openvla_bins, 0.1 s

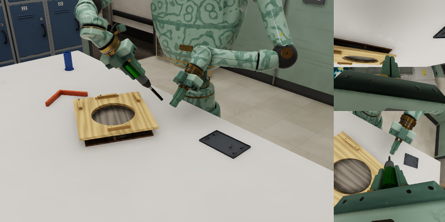R -100 -126 1157, 58 59 57, 80 -29 -52, 30. L 27 -29 1260, -53 84 -10, 53 23 -81, 2. Base. Camera 1402, 0 -89 -46

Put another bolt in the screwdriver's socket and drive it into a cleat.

131 130 129 128 128 126 36 128 128 128 128 128 128 0 128 128 128
